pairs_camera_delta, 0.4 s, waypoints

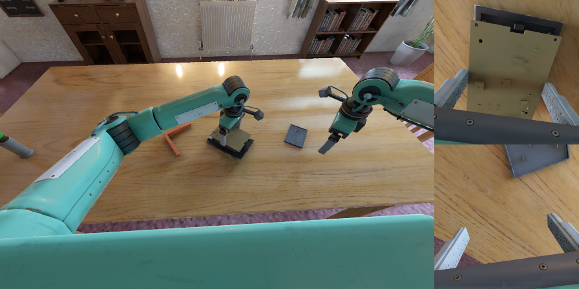R 382 -20 571, 1 58 81, 60 -65 46, 110. L 56 -44 682, 0 58 81, -58 67 -47, 102. Base. Head -3 54. Camera 585, 0 -58 -81

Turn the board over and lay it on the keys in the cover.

R: position x=+0 y=+0 z=+0 | L: position x=-1 y=+5 z=+4 rotation rx=-0.1 ry=+0.0 rz=+0.0 grip=-6 | base forward=+0 left=+0 turn_left=+0.0
